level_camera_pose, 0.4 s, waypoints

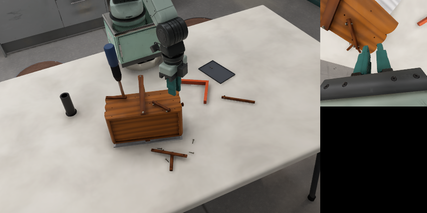R -5 707 791, -1 100 -3, 59 3 80, 17. Camera 920, -5 70 71, 100 8 0
R499677448499600497559503580017

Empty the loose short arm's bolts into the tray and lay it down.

R487680443501600500563499577017
